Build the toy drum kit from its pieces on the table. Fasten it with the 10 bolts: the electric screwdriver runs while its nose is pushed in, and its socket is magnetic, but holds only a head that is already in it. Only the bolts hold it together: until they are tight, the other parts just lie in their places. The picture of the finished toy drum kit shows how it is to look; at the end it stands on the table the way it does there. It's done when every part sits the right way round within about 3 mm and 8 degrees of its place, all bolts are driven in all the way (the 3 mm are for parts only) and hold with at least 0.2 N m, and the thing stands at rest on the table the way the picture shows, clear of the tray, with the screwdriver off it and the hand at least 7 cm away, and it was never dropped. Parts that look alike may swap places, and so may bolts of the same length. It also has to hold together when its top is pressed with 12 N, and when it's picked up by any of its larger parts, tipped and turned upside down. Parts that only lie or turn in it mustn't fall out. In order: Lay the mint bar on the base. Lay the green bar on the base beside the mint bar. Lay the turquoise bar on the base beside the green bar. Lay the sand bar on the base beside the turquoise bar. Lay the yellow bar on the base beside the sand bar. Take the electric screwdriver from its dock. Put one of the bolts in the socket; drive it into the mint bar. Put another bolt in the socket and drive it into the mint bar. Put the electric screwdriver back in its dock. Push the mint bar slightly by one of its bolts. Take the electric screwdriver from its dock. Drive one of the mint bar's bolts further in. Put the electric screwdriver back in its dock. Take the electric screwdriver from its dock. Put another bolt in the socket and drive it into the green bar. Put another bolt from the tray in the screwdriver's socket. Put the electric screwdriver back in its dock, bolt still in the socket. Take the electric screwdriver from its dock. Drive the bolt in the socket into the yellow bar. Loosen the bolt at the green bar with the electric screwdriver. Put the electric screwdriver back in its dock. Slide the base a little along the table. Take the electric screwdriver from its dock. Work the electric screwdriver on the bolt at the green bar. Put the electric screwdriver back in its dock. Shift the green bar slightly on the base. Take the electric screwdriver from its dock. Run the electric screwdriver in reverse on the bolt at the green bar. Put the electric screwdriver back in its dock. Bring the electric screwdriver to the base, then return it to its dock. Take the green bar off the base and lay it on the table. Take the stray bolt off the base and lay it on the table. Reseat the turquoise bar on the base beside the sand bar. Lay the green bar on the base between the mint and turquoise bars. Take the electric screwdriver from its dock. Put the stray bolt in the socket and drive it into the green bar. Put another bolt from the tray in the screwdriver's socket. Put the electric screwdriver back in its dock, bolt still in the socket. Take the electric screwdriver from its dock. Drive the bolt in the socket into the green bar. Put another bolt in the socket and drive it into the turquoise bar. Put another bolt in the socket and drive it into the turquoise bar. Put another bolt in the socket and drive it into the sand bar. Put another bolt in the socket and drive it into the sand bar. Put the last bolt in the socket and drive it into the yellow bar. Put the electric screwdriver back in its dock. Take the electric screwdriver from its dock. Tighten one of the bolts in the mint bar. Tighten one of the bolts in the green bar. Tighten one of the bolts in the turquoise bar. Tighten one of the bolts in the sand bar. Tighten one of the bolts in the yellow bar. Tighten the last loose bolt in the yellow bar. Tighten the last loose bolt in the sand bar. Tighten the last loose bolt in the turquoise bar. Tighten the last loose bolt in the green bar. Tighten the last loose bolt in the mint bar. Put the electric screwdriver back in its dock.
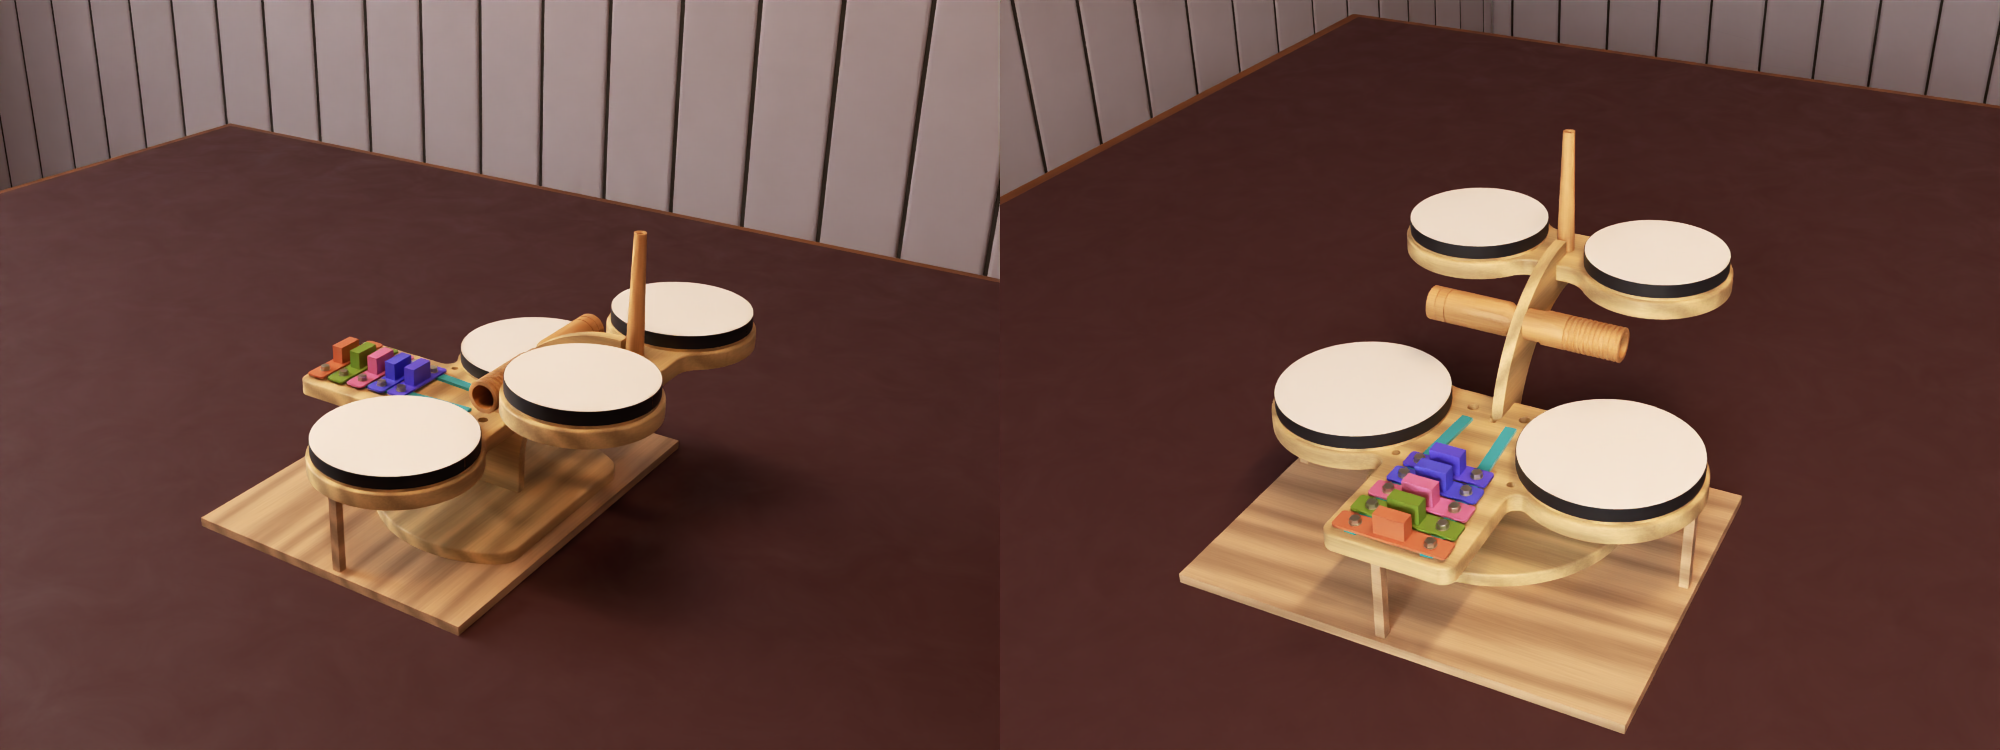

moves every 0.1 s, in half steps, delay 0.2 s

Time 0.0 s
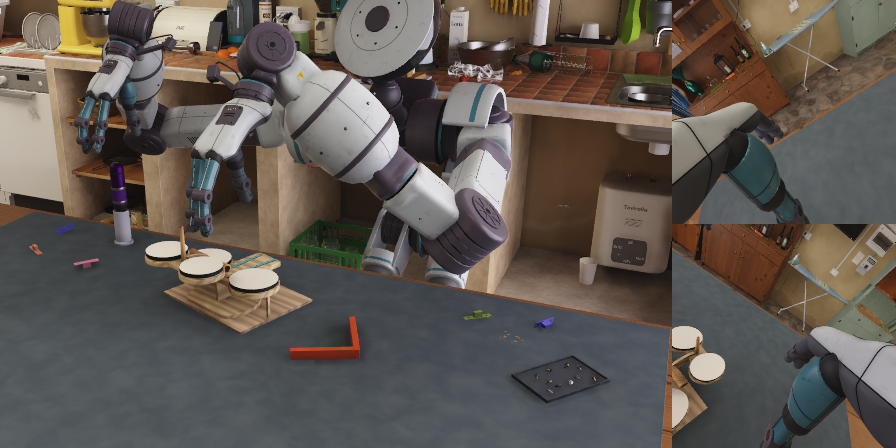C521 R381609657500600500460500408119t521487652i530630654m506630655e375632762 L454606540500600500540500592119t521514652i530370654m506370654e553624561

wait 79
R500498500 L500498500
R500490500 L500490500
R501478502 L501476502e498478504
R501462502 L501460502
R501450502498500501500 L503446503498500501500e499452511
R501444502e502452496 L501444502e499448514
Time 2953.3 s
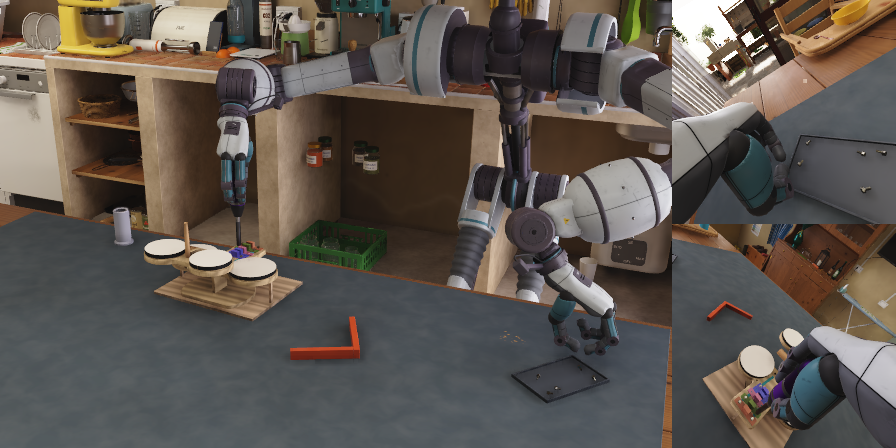C521 R444645669500600497490497401025t522536653i533579654m509582653e452613808 L614689571501600496407502537000t524455633i527428636m509446593e691596603

hold
hold
hold
hold
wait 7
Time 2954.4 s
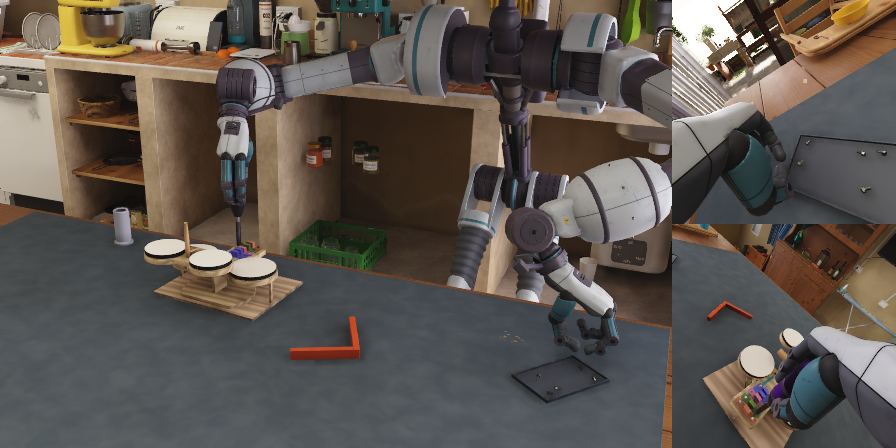C521 R444645669500600497490497401025t522536653i533579654m509582653e452613808 L614689571501600496407502537000t524455633i527428636m509446593e691596603

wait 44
R501498502
hold
R498498501
R497498499
R499498498
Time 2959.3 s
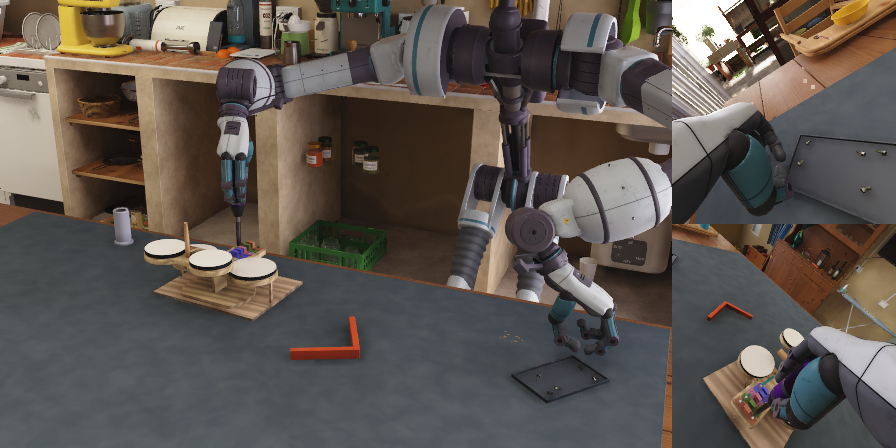C521 R444645669500600497490497401025t522536653i533579654m509582653e452613808 L614689571501600496407502537000t524455633i527428636m509446593e691596603

R502498496
R503498498
R504498500
R504498502
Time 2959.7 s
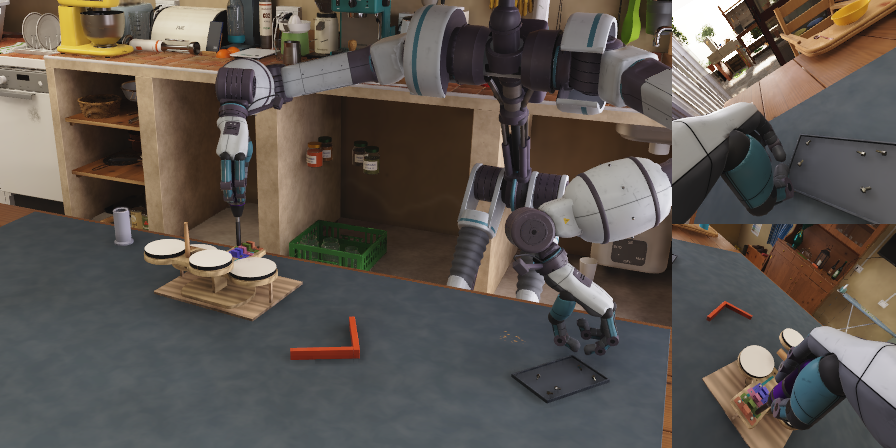C521 R444645669500600497490497401025t522536653i533579654m509582653e452613808 L614689571501600496407503537000t524455633i527428636m509446593e691596603

R502498503
R500498504
R498498504
hold
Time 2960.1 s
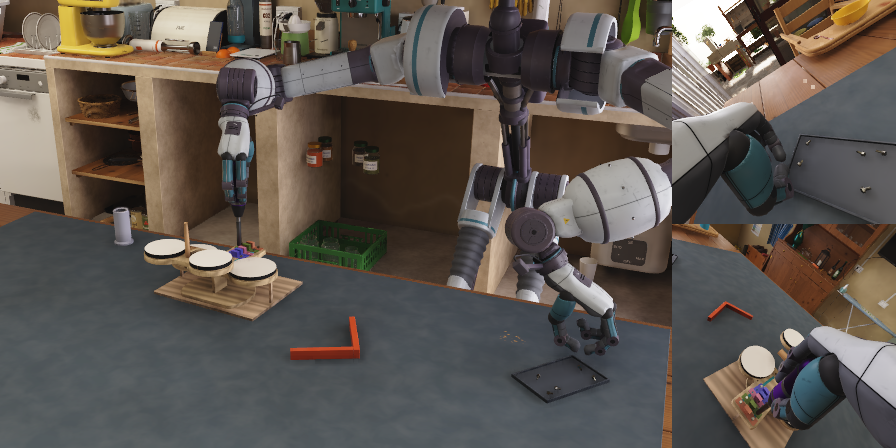C521 R444645669500600497490497401025t522536653i533579654m509582653e452613809 L614689571501600496407502537000t524455633i527428636m509446593e691596603

R496498500
hold
R496498498
hold
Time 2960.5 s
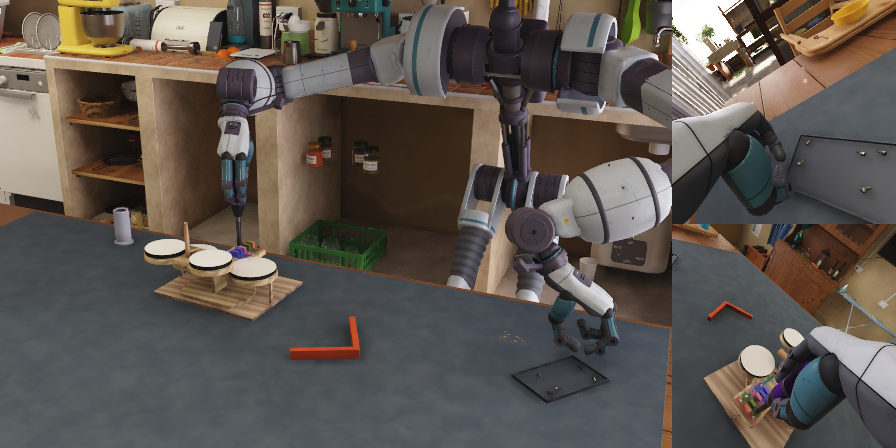C521 R444645670500600496490496401025t522535653i533579654m509582653e452614809 L614689571501600496407502537000t524455633i527428636m509446593e691596603

R501498497
R503500498
R504500500
hold
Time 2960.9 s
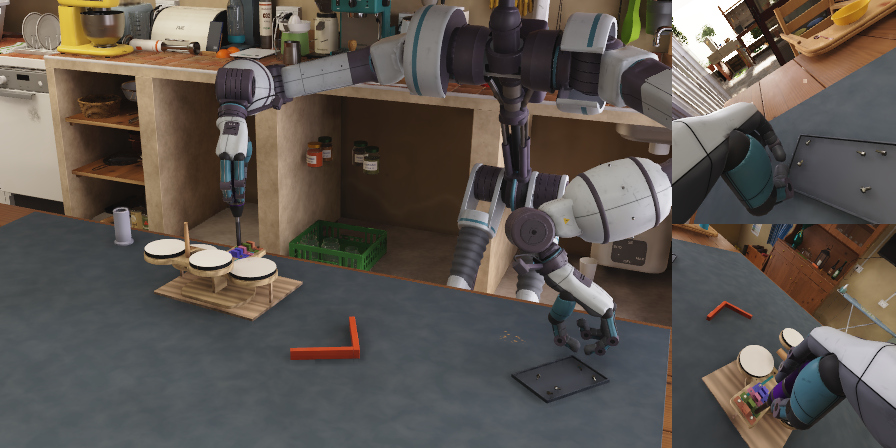C521 R443645669500600497490497401025t522536653i533579654m509582653e452613808 L614689571501600496407503537000t524455633i527428636m509446593e691596603

R501500502
hold
hold
hold
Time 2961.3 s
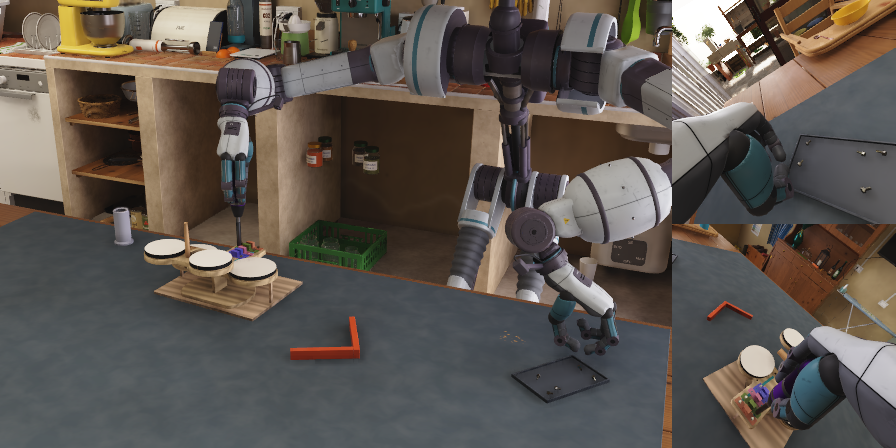C521 R444645669500600497490497401025t522536653i533579654m509582653e452613808 L614689571501600496407502537000t524455633i527428636m509446593e691596603

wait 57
R500498500m500484494
R500494500
R500490500
R500484500
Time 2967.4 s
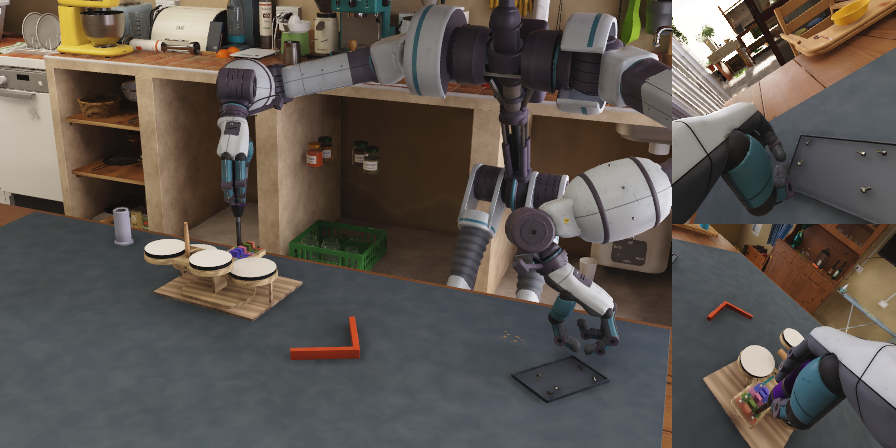C521 R444645669500600497490497401025t522535653i533579654m510582654e452613808 L614689571501600496407503537000t524455633i527428636m509446593e691596603

R500476500
R501470502t501526491
R503472501
R502478499
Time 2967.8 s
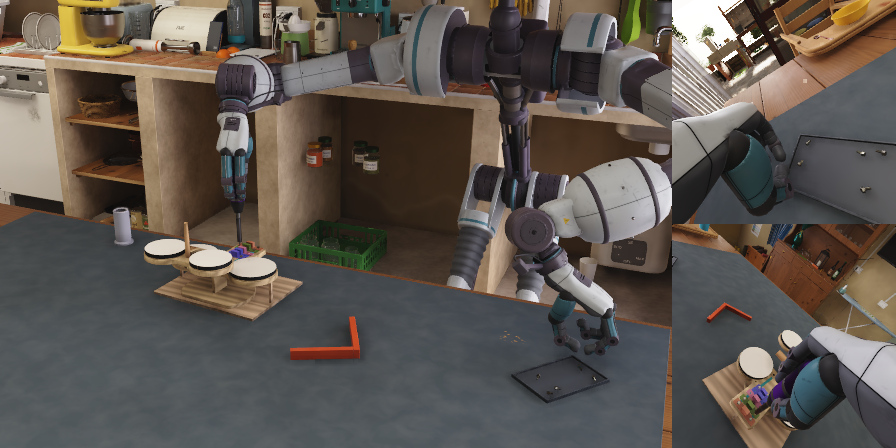C521 R444641669500600497490497401025t522535653i533579654m510582654e452611808 L614689571501600496407503537000t524455633i527428636m509446593e691596603

R500486500
hold
hold
hold
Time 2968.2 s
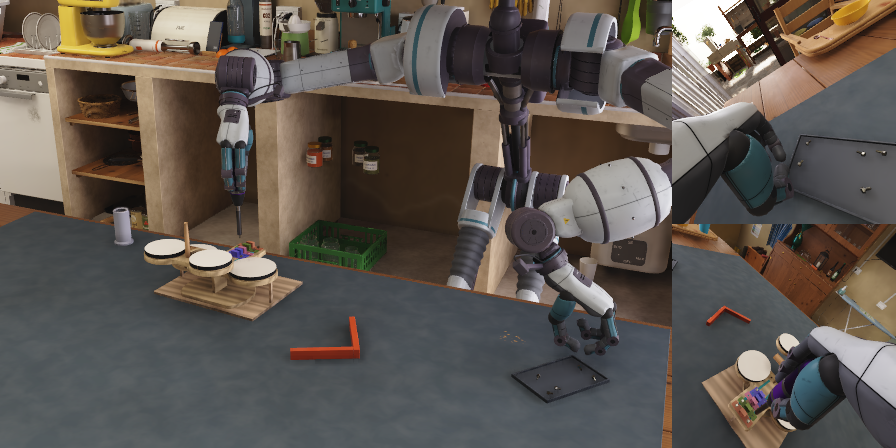C521 R444638669500600497490497401025t522535653i533579654m510582654e451610808 L614689571501600496407503537000t524455633i527428636m509446593e691596603

hold
hold
hold
hold
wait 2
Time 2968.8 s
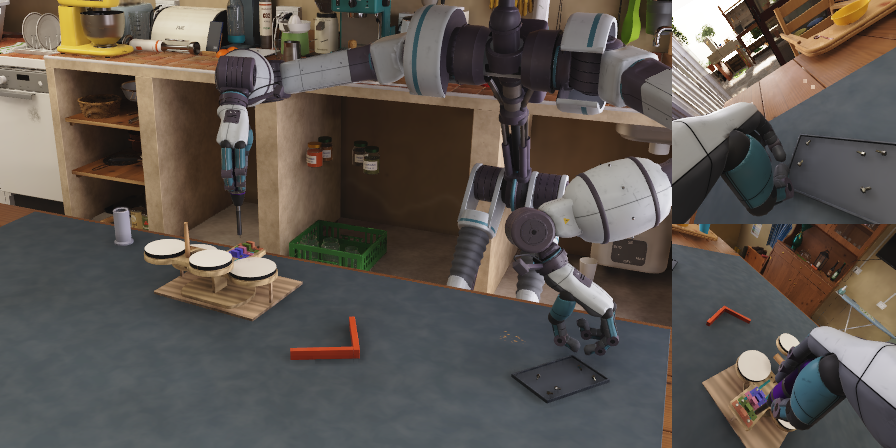C521 R444638669500600497490497401025t522535653i533579654m510582654e451610808 L614689571501600496407503537000t524455633i527428636m509446593e691596603

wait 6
Rt502526491
hold
hold
hold
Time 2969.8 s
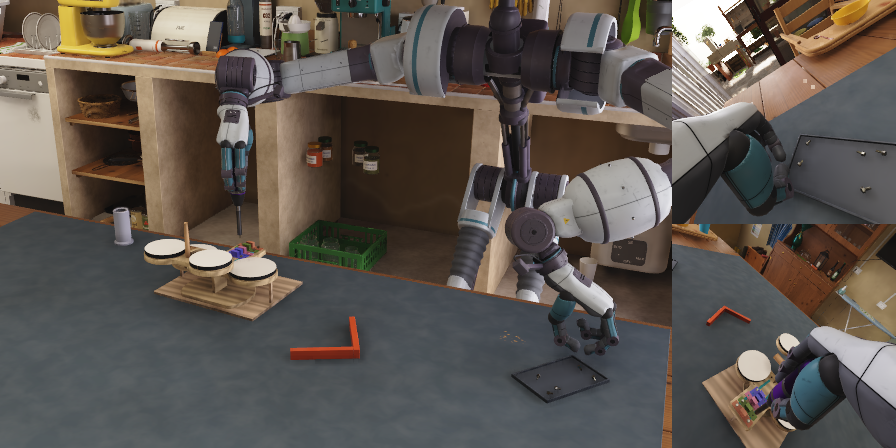C521 R444638669500600497490497401025t523535653i533579654m510582654e451610808 L614689571501600496407503537000t524455633i527428636m509446593e691596603

hold
hold
hold
hold
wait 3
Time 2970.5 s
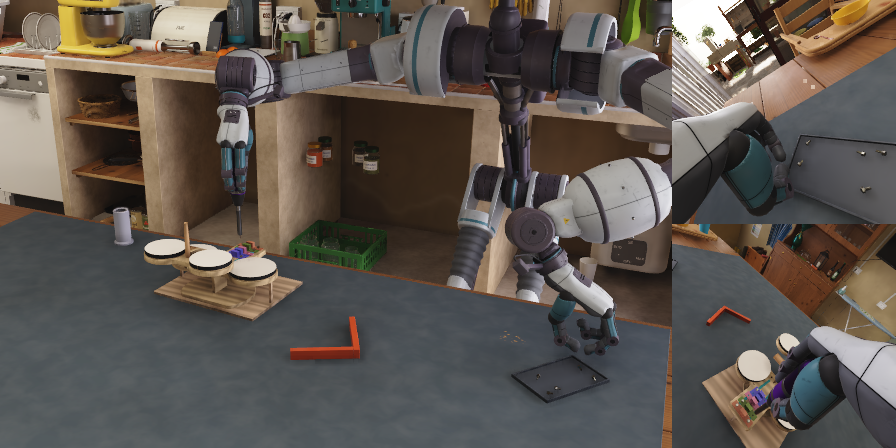C521 R444638669500600497490497401025t523536653i533579654m510582654e451610808 L614689571501600496407503537000t524455633i527428636m509446593e691596603

hold
hold
hold
hold
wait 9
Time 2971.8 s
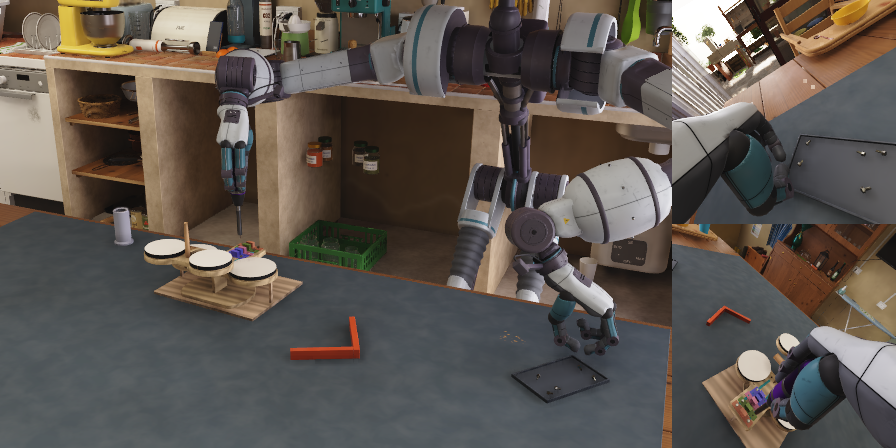C521 R444638669500600497490497401025t523536653i533579654m510582654e451610808 L614689571501600496407503537000t524455633i527428636m509446593e691596603

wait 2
R500496500
R493494504500504500500
R481492512500508500500
R461490524500514500500
R441486537500522500500
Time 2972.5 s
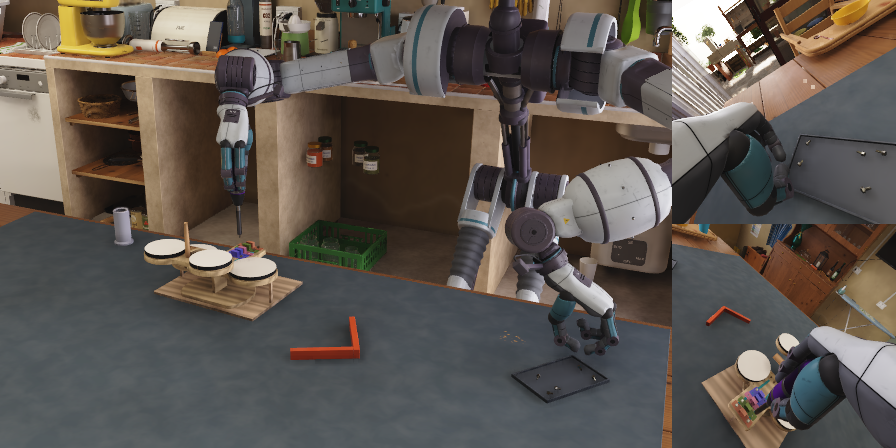C521 R443638670500600497488497401025t523536653i533579654m510582654e452611808 L614689571501600496407502537000t524455633i527428636m509446593e691596603

R424484545500530500500t501526491
R416484547500534500500
R414484551501534502500
R415486553501536502500
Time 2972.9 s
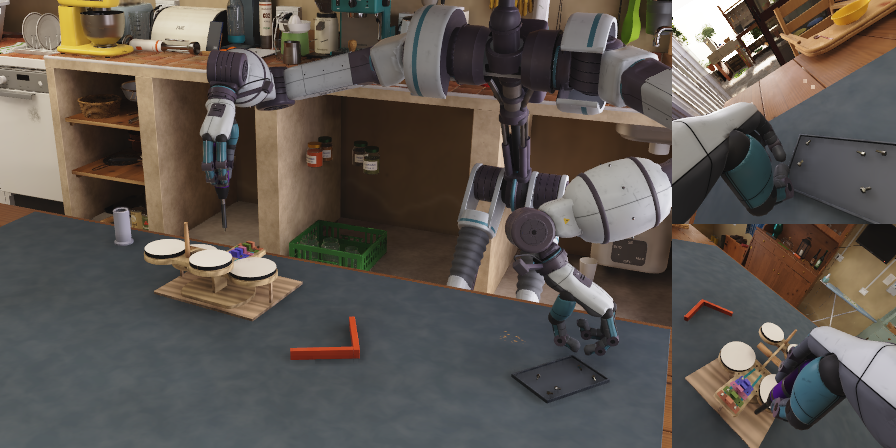C521 R430636678500600496471496404025t523536653i533579654m510582654e455618812 L614689571501600496407502537000t524455633i527428636m509446593e691596603

R412486552501538502500
R410484551501538502500
R411486550503536501500
R414490551503536501500
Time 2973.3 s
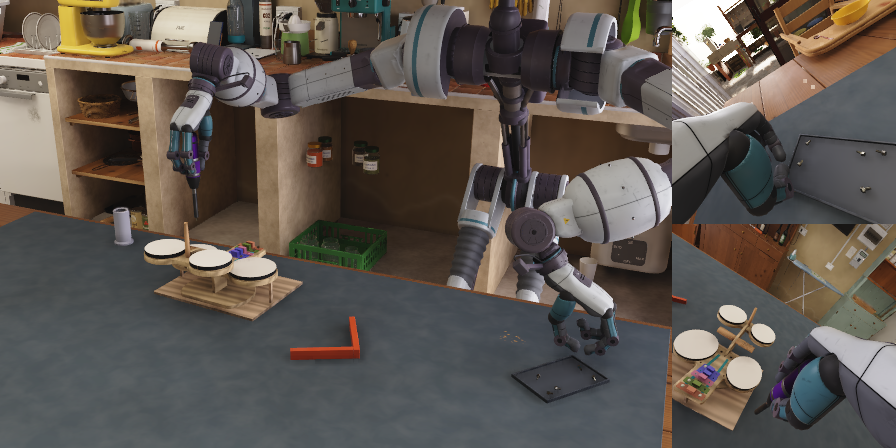C521 R412633688499600496447496415025t523536653i533579654m510582654e458622814 L614689571501600496407502537000t524455633i527428636m509446593e691596603

R410492551501538502500
R406494554501538502500
R406496554502538503500i499491498
R408498550502536503500
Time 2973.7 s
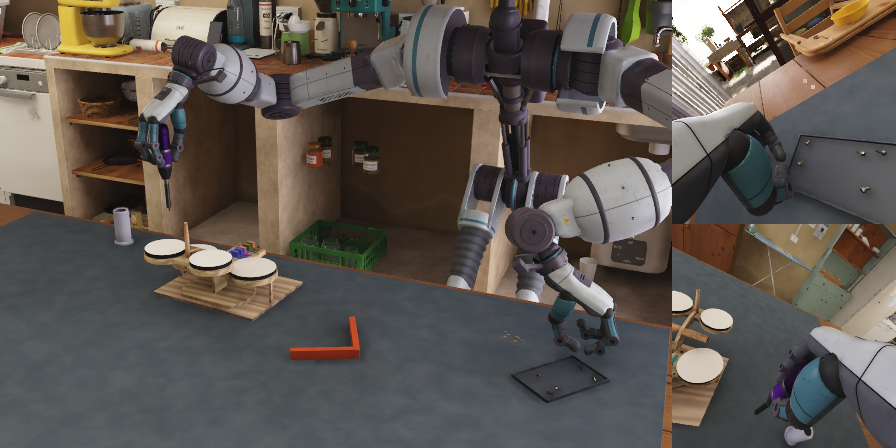C521 R393632699499600497427497432025t523536653i533579654m510582654e458622814 L614689571501600496407502537000t524455633i527428636m509446593e691596603

R414500547501534502500m498483493
R418502542501532502500t501525492
R429500537499528503500m499484493e490478499
R445498532500522504500t500524492i498492497
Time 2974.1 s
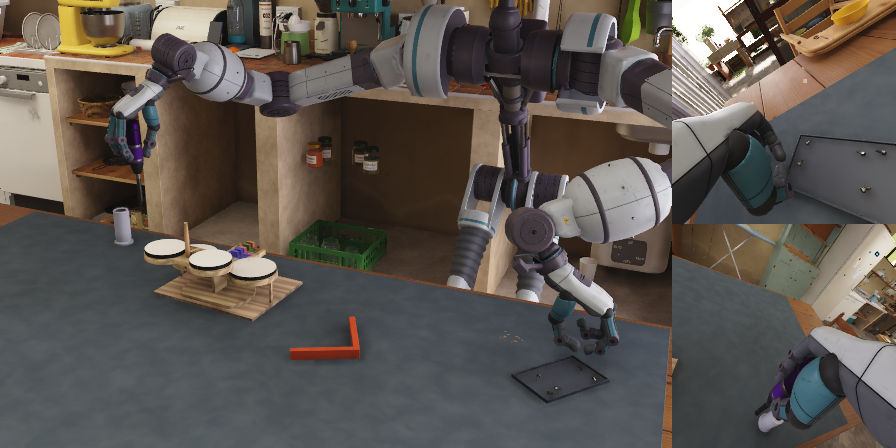C521 R374632710499600497412498452024t523536653i534579655m509582654e457619813 L614689571501600496407502537000t524455633i527428636m509446593e691596603

R465496524502516503500
R480494513
R492496505501504502500t500525492i499491498m499484493
Rt501526491m499483493
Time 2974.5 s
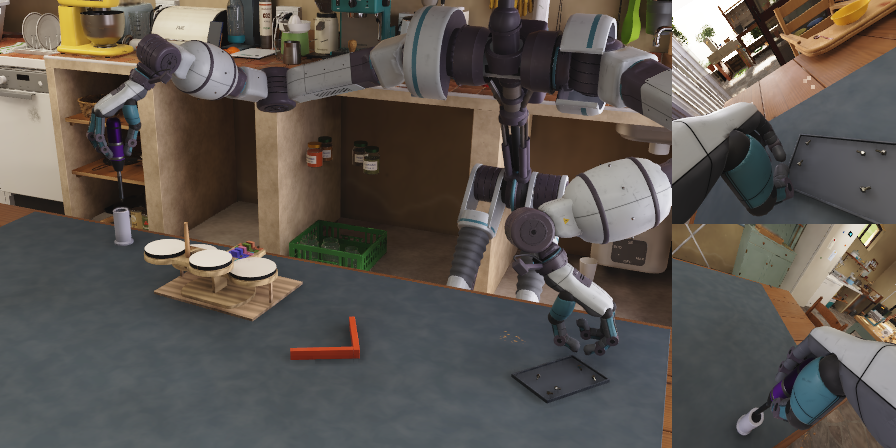C521 R364633716498600498406497466025t523536653i533580654m509582654e455616813 L614689571501600496407503537000t524455633i527428636m509446593e692596603

Ri499490497
hold
Rt500525492i498491497
hold
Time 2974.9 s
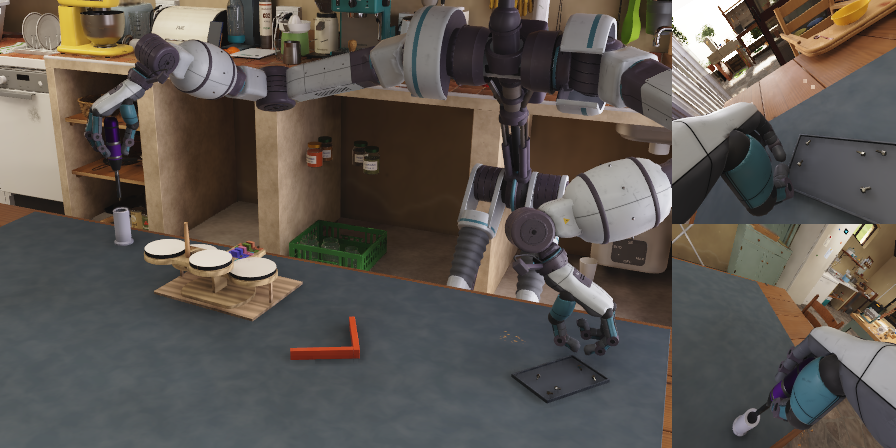C521 R363633716497600498406497466024t523536653i534579654m509582654e455616813 L614689571501600496407503537000t524455633i527428636m509446593e692596603

hold
Rm500484493
Ri499492498
hold
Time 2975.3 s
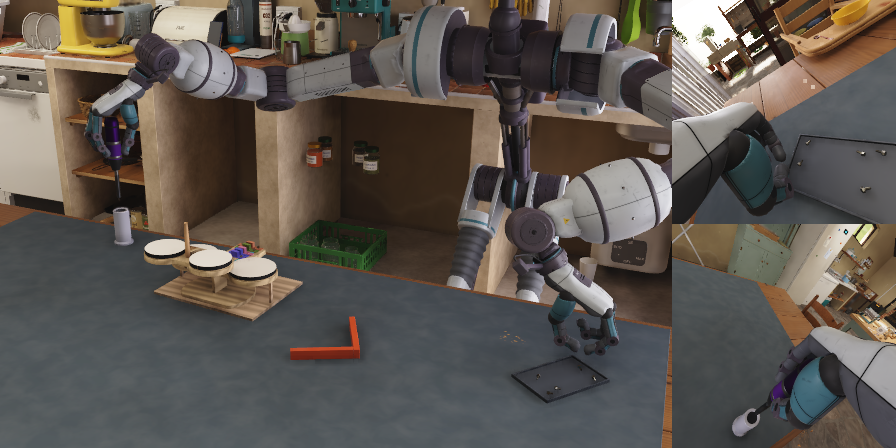C521 R363633716497600498406497466025t523536653i533579654m509582654e455616813 L614689571501600496407503537000t524455633i527428636m509446593e692596603

hold
hold
Rt500525492
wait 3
Rt500524492
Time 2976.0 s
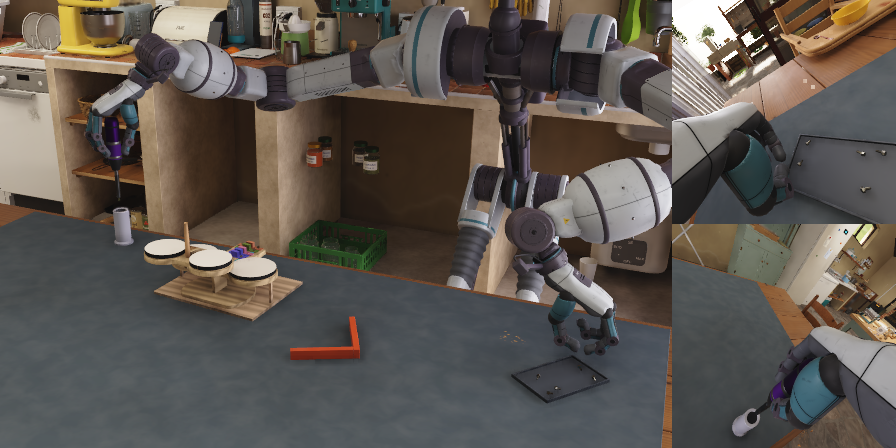C521 R363633716497600498406497466025t523535653i534579654m510582654e455616813 L614689571501600496407503537000t524455633i527428636m509446593e692596603

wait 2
Rt500525492
R500504500
R500512500
R503528501
R503542501
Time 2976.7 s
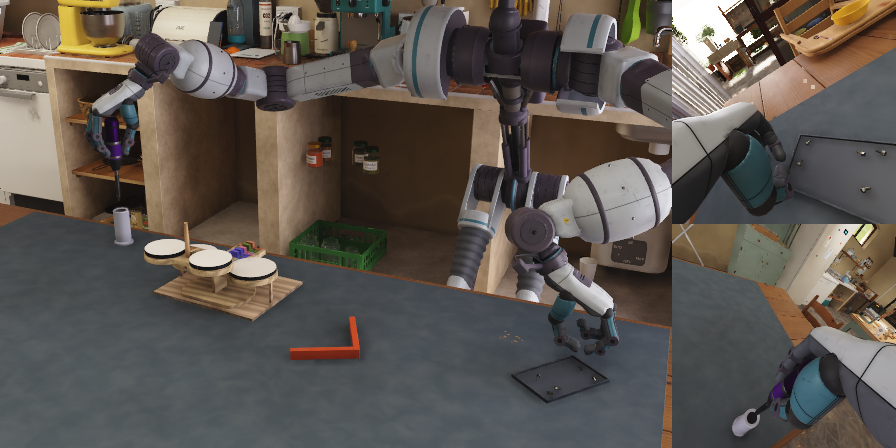C521 R363634716497600498406497466025t523535653i534579654m510582654e455617813 L614689571501600496407503537000t524455633i527428636m509446593e692596603

R503556501
R502562499
R500564500
R500560500
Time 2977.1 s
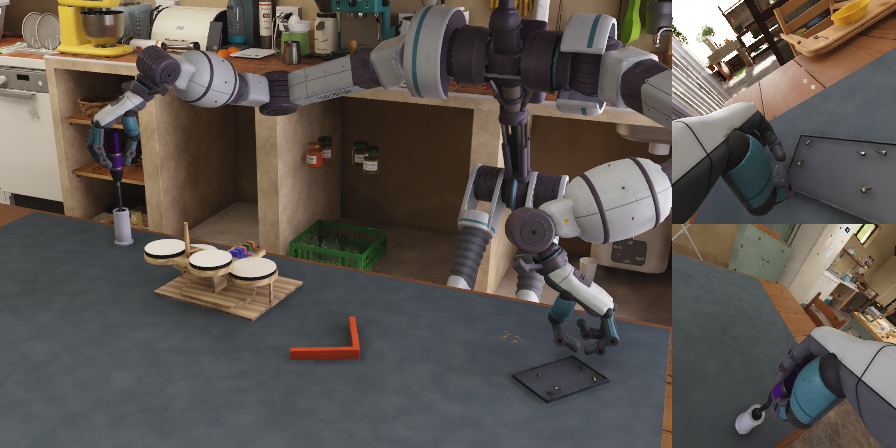C521 R363645716497600498406497466025t523535653i534579654m510582654e458622814 L614689571501600496407503537000t524455633i527428636m509446593e692596603

R501546502
R502530503
R502512503
hold
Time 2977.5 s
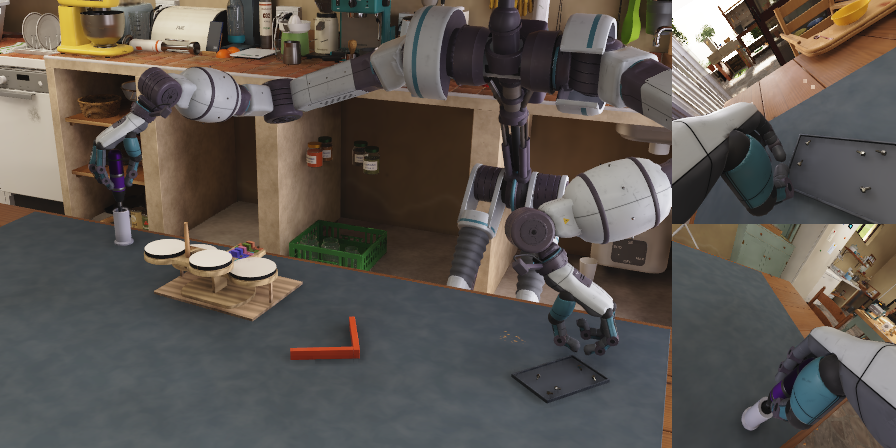C521 R363655716497600498406497466025t523535653i534579654m510582654e460626814 L614689571501600496407503537000t524455633i527428636m509446593e692596603

Rt500524492
hold
hold
Rt500525492
hold
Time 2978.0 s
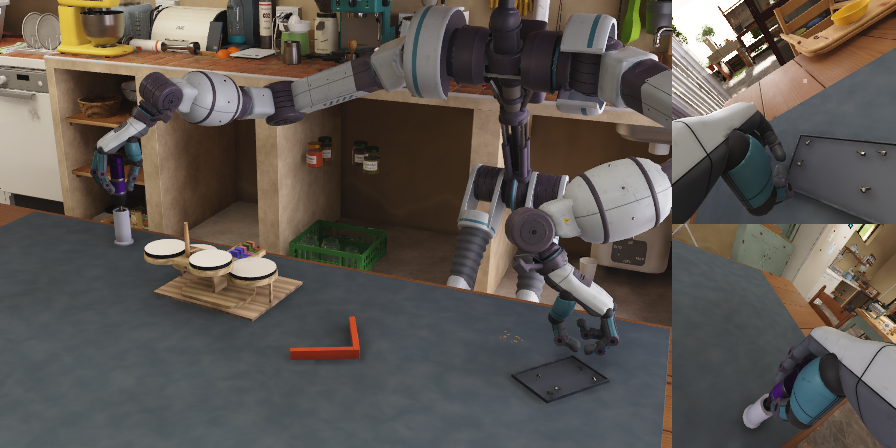C521 R364656716497600498406497466025t523535653i534579654m510582654e460627815 L614689571501600496407503537000t524455633i527428636m509446593e692596603

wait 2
R501500502
R501504502
R501508502
R498510501
R498514501
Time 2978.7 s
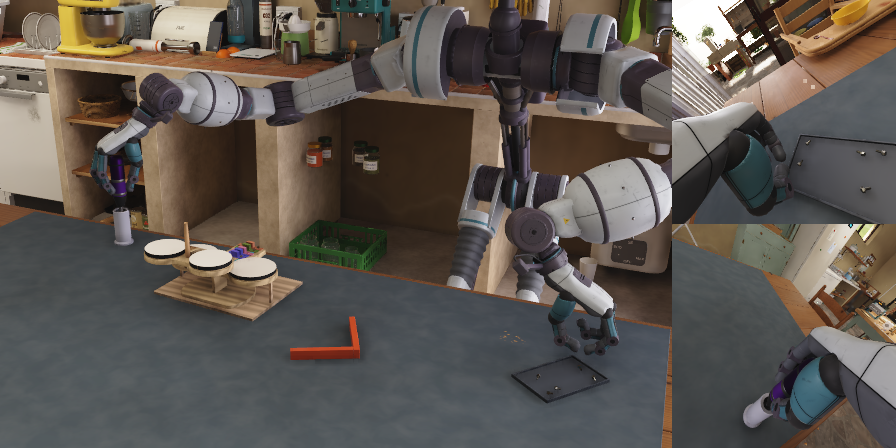C521 R364658717497600498406497466025t523535653i534579654m510582654e461627815 L614689571501600496407503537000t524455633i527428636m509446593e692596603

R498516501
R500512500
R500506500
hold
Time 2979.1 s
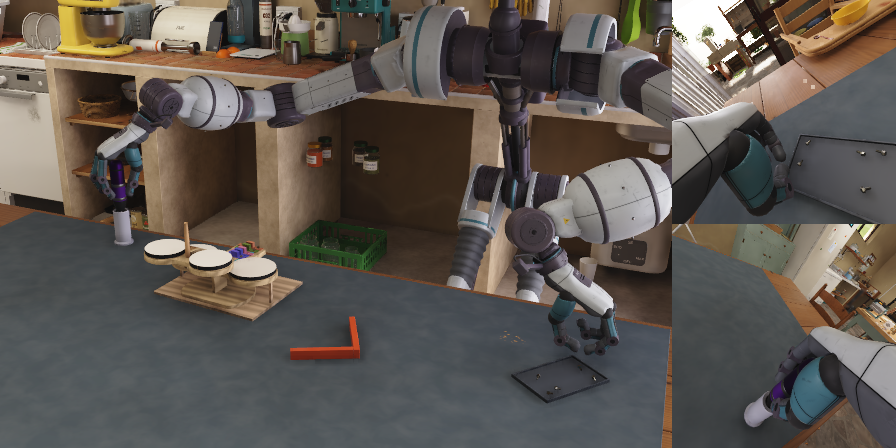C521 R363661717497600498406497466025t523535653i534579654m510582654e461629815 L614689571501600496407503537000t524455633i527428636m509446593e692596603

hold
hold
hold
hold
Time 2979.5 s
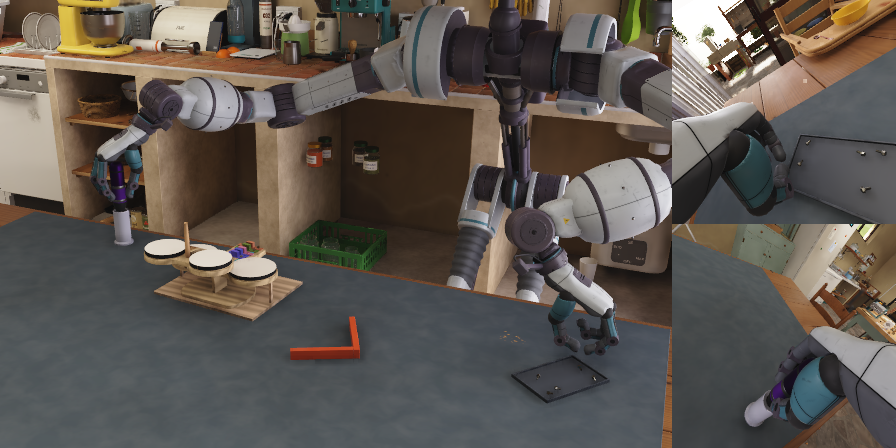C521 R363661717497600498406497466025t523535653i534579654m510582654e461629815 L614689571501600496407503537000t524455633i527428636m509446593e692596603

hold
hold
hold
R500500500
R500502500e500496504
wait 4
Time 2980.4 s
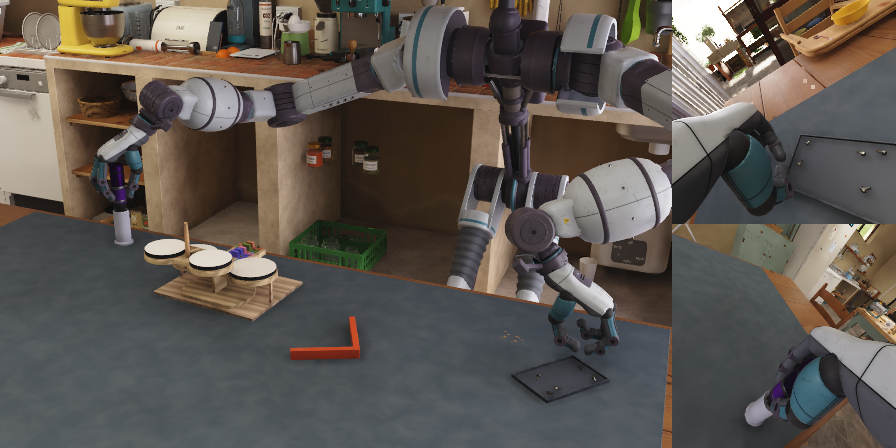C521 R363662717497600498406497466025t523535653i534579654m510582654e461628815 L614689571501600496407503537000t524455633i527428636m509446593e692597603

hold
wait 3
R500500500t500517495i499494498m499489496
Rt500505499i500498500m500497499
Rt500499500i500501500m500501500
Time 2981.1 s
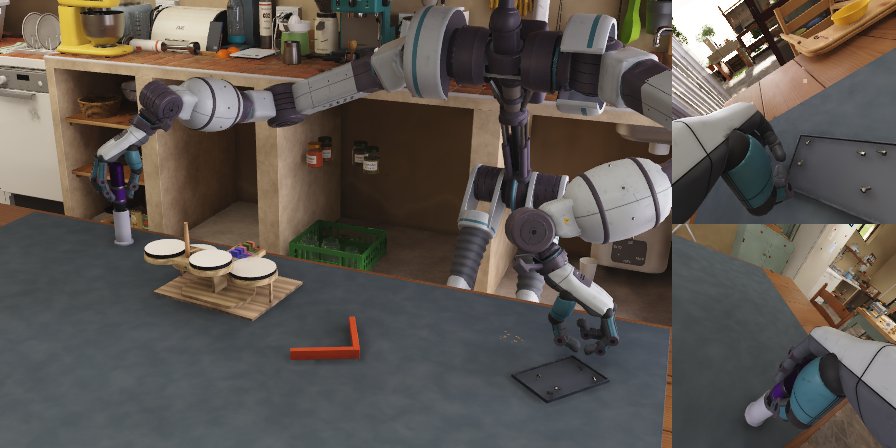C521 R363662717497600498406497466025t523535653i534579654m510582654e461628815 L614689571501600496407503537000t524455633i527428636m509446593e692597603

hold
Ri500501500
Rt500499500i500501500m500501500
Rt500497500i500504500m500503500
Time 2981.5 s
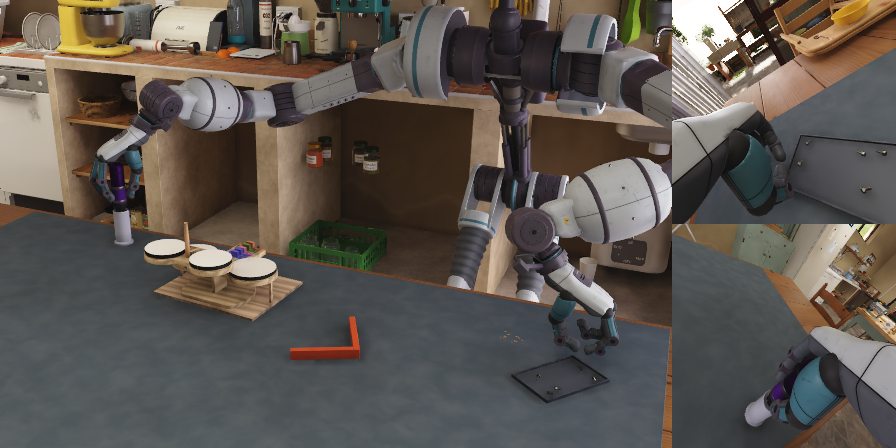C521 R363662717497600498406497466029t523533653i534581655m510584654e461628815 L614689571501600496407502537000t524455633i527428636m509446593e692597603

Rt499493500i499510500m500508500
Rt499490500i499512500m500511500
Rt499489500i500511500m500511500
Rt499489500i500510500m500510500
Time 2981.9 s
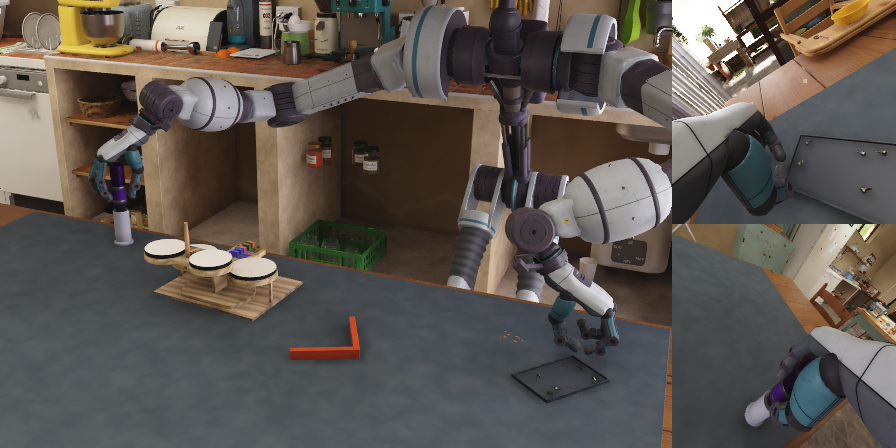C521 R363662717497600498406497466044t522527653i533590655m510591654e461628815 L614689571501600496407502537000t524455633i527428636m509446593e692597603

hold
Ri500504500m499502500
hold
hold
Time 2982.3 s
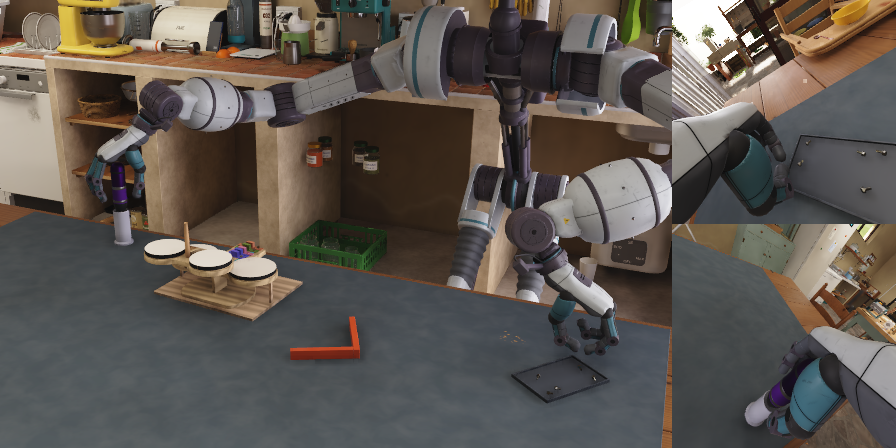C521 R363662717497600498406497466064t521516653i533600655m509601654e461628815 L614689571501600496407502537000t524455633i527428636m509446593e692597603

hold
hold
hold
hold
hold
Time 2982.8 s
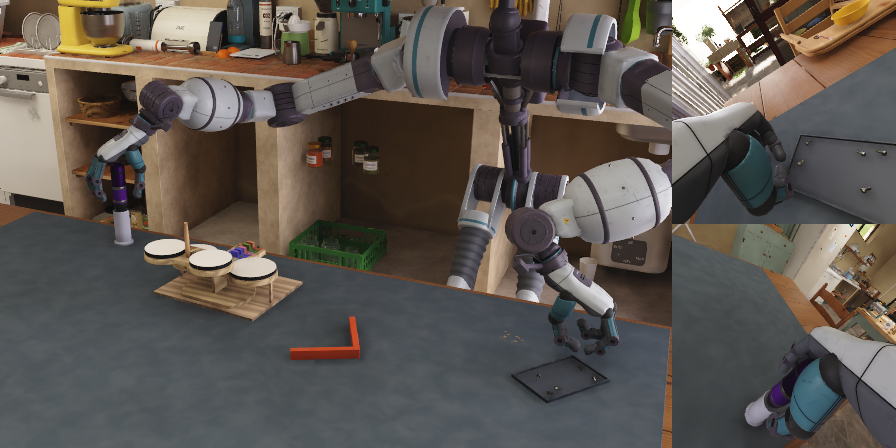C521 R363662717497600498406497466064t521516653i533600655m509600654e461628815 L614689571501600496407502537000t524455633i527428636m509446593e692597603

R500498500
hold
R500494500
R500488500
R500476500
R502460499
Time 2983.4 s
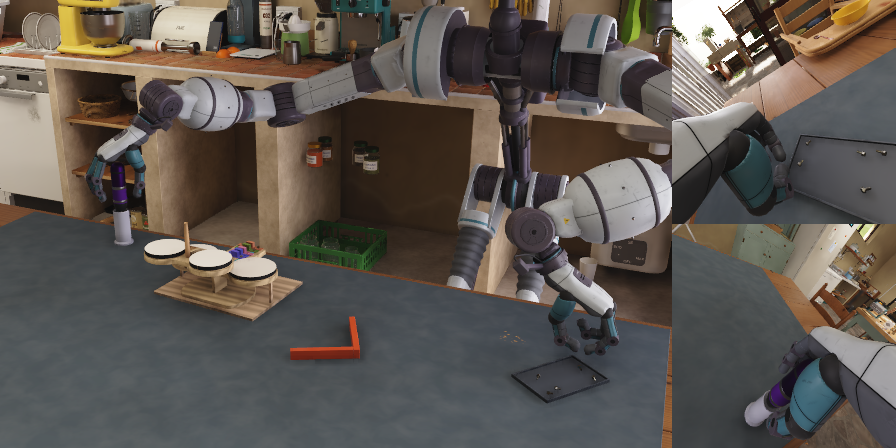C521 R363660717497600498406497466064t521516653i533600655m509600654e461628815 L614689571501600496407502537000t524455633i527428636m509446593e692597603

R502444499
R502432499
R502428499
R500426500
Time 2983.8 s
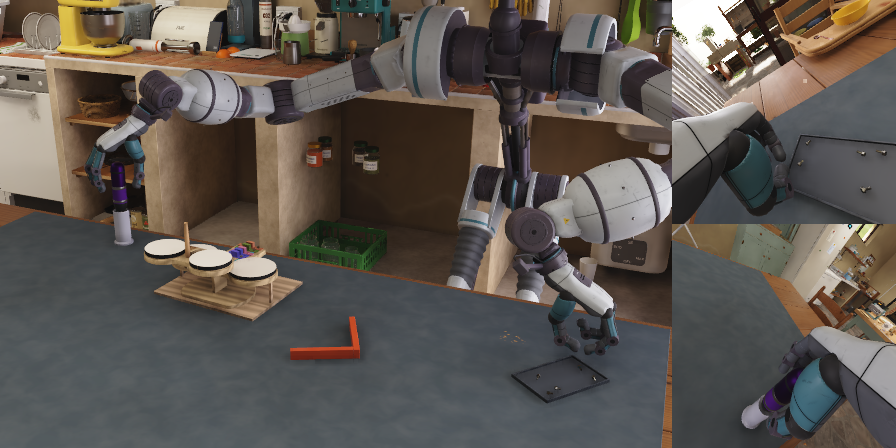C521 R363652717497600498406496466064t521516653i533600655m509600654e459624814 L614689571501600496407502537000t524455633i527428636m509446593e692597603

R499426503t500498500i500502500m500502500
R498432504t500495500i500505500m500505500
R497442502t500494500i500505500m500506500
R501462502501500497500i500504500
